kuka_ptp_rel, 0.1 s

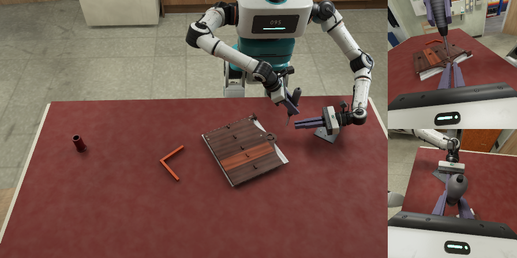R joints 108 25 -109 88 -50 44 144, 511 59 212, 6 65 -76, 100 -10 0, 31. L joints 46 41 -54 69 -46 72 -93, 503 100 87, -6 -96 -29, -100 6 -1, 8. Torso joints 311. Base. Camera 1405 -359 1235, -61 -1 -79, 0 100 -2

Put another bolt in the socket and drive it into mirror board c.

R: PTP_REL {A1 -0.40, A2 2.25, A3 0.20, A4 -0.40, A5 0.33, A6 1.33, A7 -2.02}
R: GRIP(0.3)
L: PTP_REL {A1 4.12, A2 -1.85, A3 -2.16, A4 -3.76, A5 -2.92, A6 5.43, A7 -0.96}
L: GRIP(9.1)
